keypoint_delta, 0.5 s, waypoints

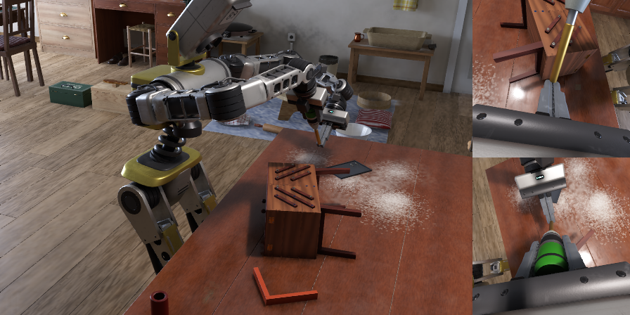R 245 576 1583, 29 81 50, 86 0 -51, 37. L 292 697 1664, -38 67 -64, -87 -1 50, 1. Base. Camera 885, 1 41 91, 100 -2 0

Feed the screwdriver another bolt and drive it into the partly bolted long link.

R499496498533500483470500520 L500498499502498496495498500
